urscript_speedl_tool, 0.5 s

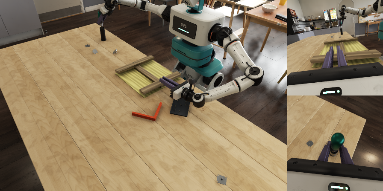R -358 677 1723, -52 79 33, 53 0 85, 32. L 110 749 1014, -66 4 75, 75 0 66, 13. Base. Camera 839, 0 65 76, 100 1 0

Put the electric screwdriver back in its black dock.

speedl(in_tool([-0.030, 0.002, 0.039, 0.00, 0.00, 0.00]), a=5) # right
rq_move(255) # right
speedl(in_tool([0.000, 0.000, 0.000, 0.00, 0.00, 0.00]), a=5) # left
rq_move(229) # left
set_base([0.000, 0.000, 0.000])
